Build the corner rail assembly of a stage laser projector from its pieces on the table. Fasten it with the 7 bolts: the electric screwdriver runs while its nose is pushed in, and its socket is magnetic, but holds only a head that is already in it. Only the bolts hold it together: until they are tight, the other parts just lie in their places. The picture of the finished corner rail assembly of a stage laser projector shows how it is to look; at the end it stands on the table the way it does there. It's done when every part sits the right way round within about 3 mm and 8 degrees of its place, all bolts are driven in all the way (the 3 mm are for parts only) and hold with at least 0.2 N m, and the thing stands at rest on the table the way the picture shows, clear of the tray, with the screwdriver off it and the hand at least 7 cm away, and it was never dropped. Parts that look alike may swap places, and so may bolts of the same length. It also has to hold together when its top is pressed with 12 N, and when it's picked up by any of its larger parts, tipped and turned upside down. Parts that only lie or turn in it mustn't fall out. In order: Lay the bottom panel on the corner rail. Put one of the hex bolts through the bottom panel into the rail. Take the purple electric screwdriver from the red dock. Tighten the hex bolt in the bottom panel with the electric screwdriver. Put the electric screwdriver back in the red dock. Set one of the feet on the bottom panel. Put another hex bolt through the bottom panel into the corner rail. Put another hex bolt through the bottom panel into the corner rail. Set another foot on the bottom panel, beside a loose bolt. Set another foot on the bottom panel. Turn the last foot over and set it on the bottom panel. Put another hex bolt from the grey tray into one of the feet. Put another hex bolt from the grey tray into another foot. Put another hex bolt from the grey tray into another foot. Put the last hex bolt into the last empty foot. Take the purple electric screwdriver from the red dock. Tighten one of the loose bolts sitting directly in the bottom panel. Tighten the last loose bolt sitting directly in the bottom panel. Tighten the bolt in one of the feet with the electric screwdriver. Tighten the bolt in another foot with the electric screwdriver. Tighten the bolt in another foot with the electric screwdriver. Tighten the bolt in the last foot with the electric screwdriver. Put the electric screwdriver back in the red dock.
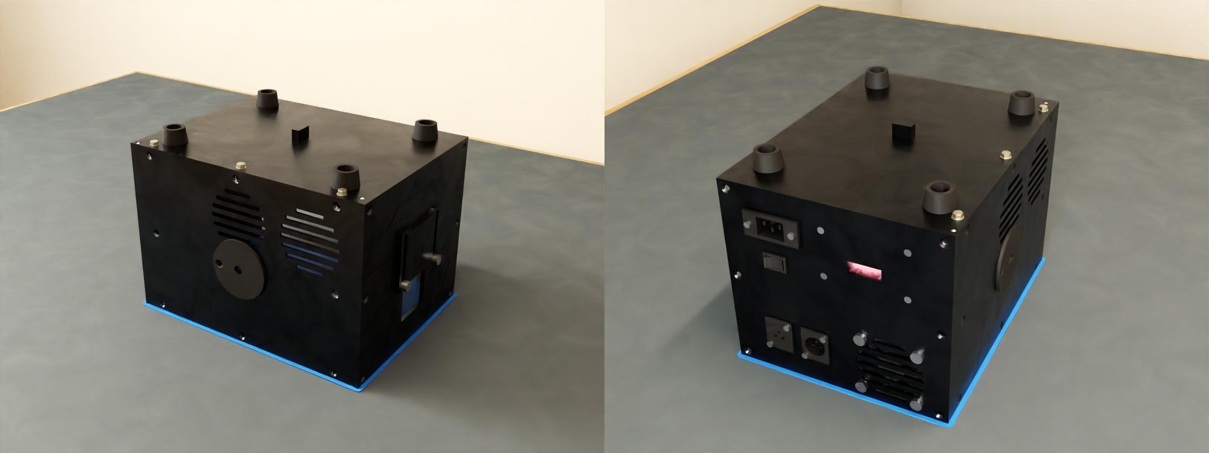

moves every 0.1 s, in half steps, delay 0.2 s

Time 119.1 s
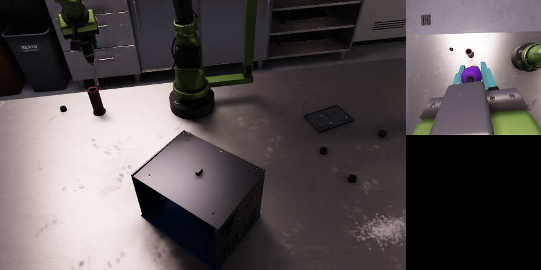C543 R407623487484587547595500531035e476571510

R556468420500478500500
R556470420499474498500
R560474423499472498500
R564478426500470500500
R564484428501466502500
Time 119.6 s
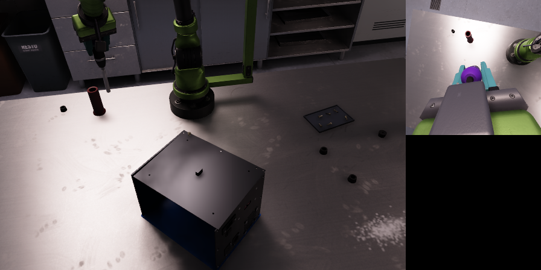C543 R423614465474587542586500551035e477571508

R568490430500462500500
R572492435500458500500
R578492437500454500500
R582496437499452498500
R586502439499452498500
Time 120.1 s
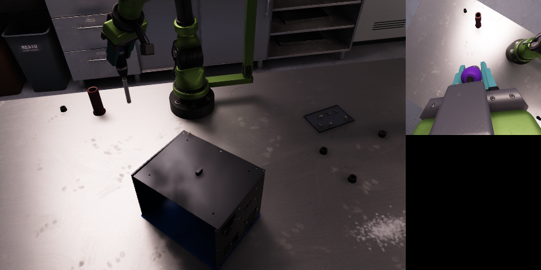C543 R442611446461587531562501578035e480571504

R584504440500450500500
R584504440500450500500
R585504442500450500500
R583506443500450500500
R579508443499454498500
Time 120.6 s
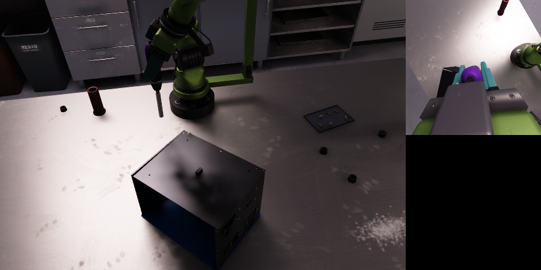C543 R465612429451587510520500598035e483572501

R564510453499464498500
R534516474500480500500
R510516493
R500508500
hold
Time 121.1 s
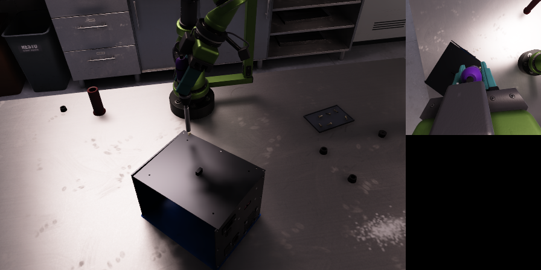C543 R481615418451587494488500599035e488573496

hold
hold
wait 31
R501500502
R499502507
R500506513
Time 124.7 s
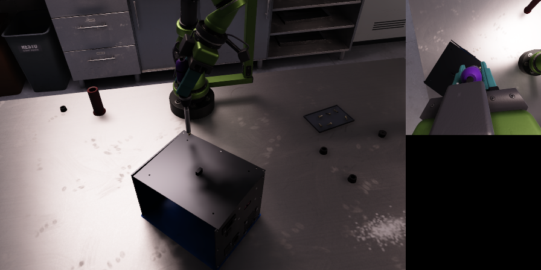C543 R481616418451587494488500599035e488573496

R501508520
R501510520
R500512513
R498514505
R499510503
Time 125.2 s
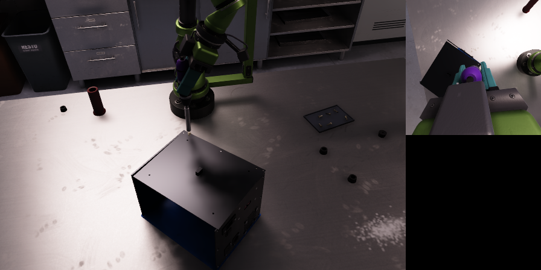C543 R481618422451587494488500599035e486572500

R500506500
R500506500
R500508500
R500506500
R500508500
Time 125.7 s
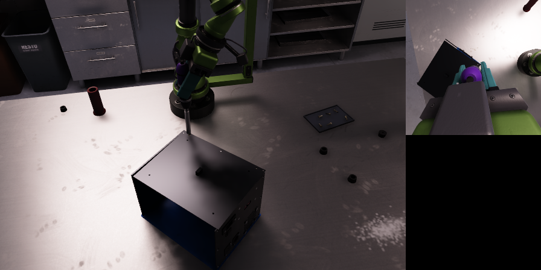C543 R480621423451587494488500599035e486572500

R500508500
R500508500
R502510499
R502510499
hold
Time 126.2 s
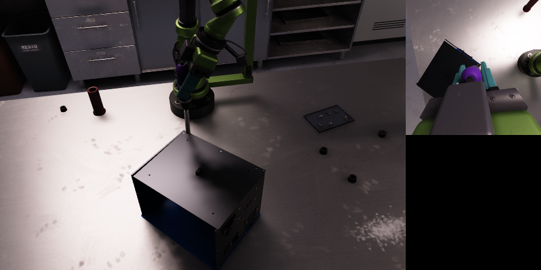C543 R481622423451587494488500599035e486572500

R500506500
R500508500
hold
hold
R499506498
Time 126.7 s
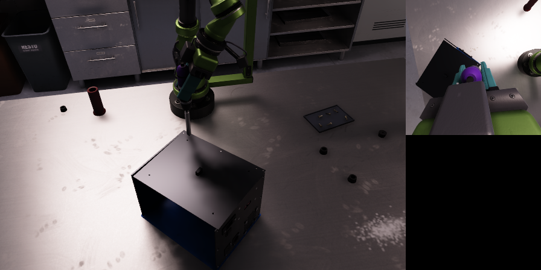C543 R480623423451587494488500599035e486572500

hold
hold
R500506500
hold
hold
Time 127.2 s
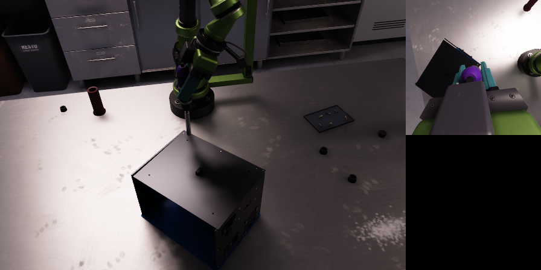C543 R480623422451587495488500599035e486572500

hold
R499506498
hold
hold
hold
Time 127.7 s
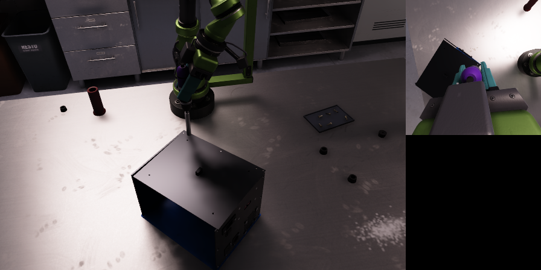C543 R480623422451587495488499599035e486572500

hold
hold
hold
hold
hold
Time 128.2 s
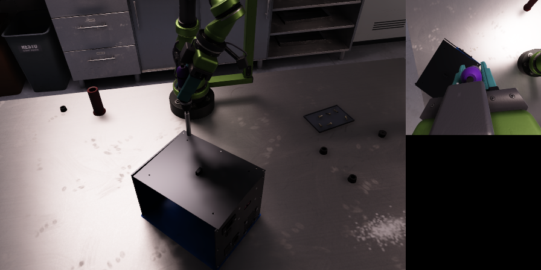C543 R480623422451587495488499599035e486572500

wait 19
R500504500
R500502500
R500498500
R500492500
R500484500
R500468500
R502462495
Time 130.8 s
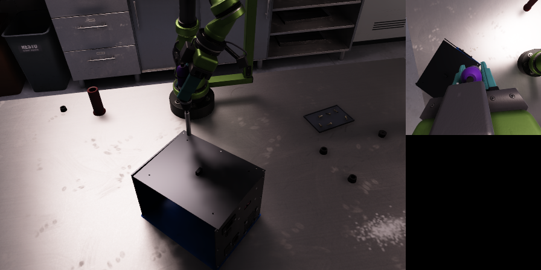C543 R480622423451587494488500599035e486572500

R507470474
R513482451
R517494431
R521502420
R522504415
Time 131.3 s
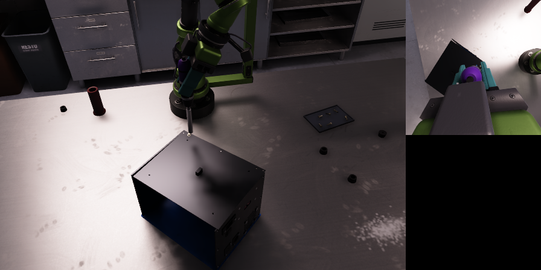C543 R483615415451587494488500599035e489573495

R523504412
R521504416501498502500
R518506424
R514512444
R510516462
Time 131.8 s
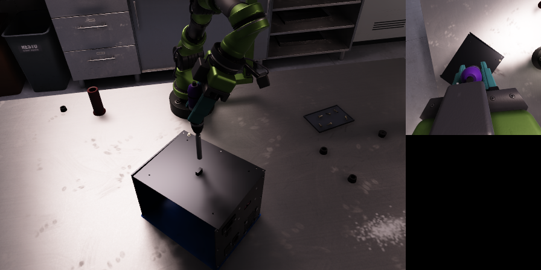C543 R488616392451587495488499599035e498585471

R504520480
R499520494
R500514500
R498506501
R497502504
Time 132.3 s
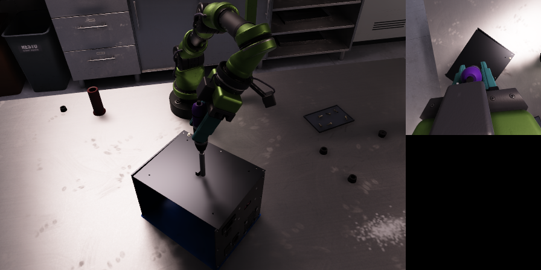C543 R490621385451587495488499599035e501593461

R496500504
R497498504
R497498504
R497498504
R496498504
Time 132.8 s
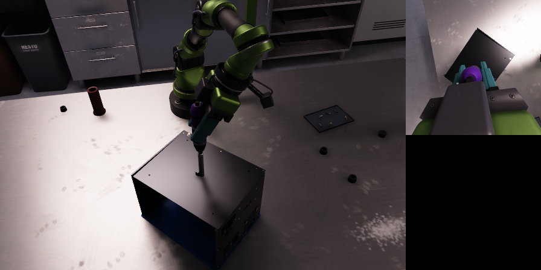C543 R489622386451587495488499599035e500591462

R496500504
R496500504
R495498503
R496496502
R502496499
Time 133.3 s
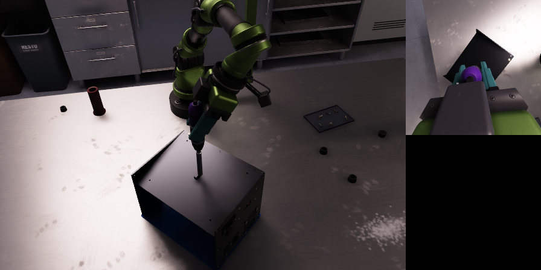C543 R488622387451587494488499599035e499590464

R507494496
R508488494
R508480498
R502476513
R491474531
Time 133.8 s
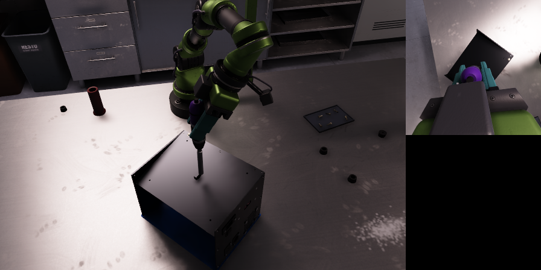C543 R489620386451587495488499599035e500591462

R481480556
R478490576
R478494585
R478494587
R479496584
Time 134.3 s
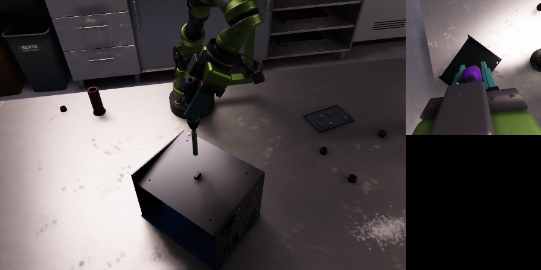C543 R485616400451587494487500599035e497582475

R481496574
R490502547
R496508520
hold
R500502500
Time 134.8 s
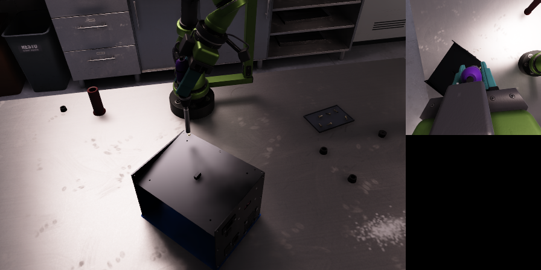C543 R481616418451587494487499599035e488573495

hold
hold
hold
R500498500
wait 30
R499500503
R499504507
R502508513
